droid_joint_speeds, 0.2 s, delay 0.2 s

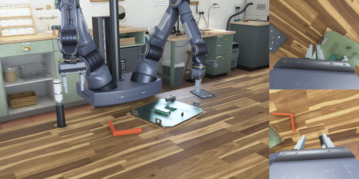R joints -10 5 -39 105 -16 62 -12, 347 -413 221, 0 0 -100, -17 -99 0, 60. L joints -6 24 -17 115 -20 39 -143, 402 271 103, 1 -1 -100, 53 -85 1, 12. Torso joints 481. Base. Camera 1546 -836 614, -81 50 -31, 53 85 -2

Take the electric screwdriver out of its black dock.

[-0.03, -0.48, 0.09, 0.07, -0.32, 0.37, -0.22, 0.46, 0.09, -0.28, -0.21, 0.16, 0.02, 0.01, 0.35, 0.89, 0.000, 0.000, 0.000, 0.00]
